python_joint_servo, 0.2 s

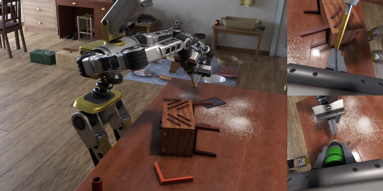R joints 109 12 -91 91 -64 57 -13, 401 136 316, 0 58 -81, 100 0 0, 37. L joints 96 75 -102 106 -49 64 -72, 401 233 194, 0 -69 -72, -100 0 0, 2. Torso joints 379. Base. Camera 987 -1352 885, -45 79 -41, 86 50 2
right.servo_j([1.901, 0.211, -1.591, 1.593, -1.115, 1.003, -0.220])
right.gripper.move(0.037)
left.servo_j([1.674, 1.312, -1.781, 1.846, -0.853, 1.126, -1.253])
left.gripper.move(0.002)
torso.move(0.379)
base.move(0.000, 0.000, 0.000)

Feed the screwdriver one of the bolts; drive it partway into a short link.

right.servo_j([1.895, 0.202, -1.597, 1.591, -1.123, 0.993, -0.216])
right.gripper.move(0.000)
left.servo_j([1.674, 1.312, -1.781, 1.847, -0.853, 1.125, -1.252])
left.gripper.move(0.000)
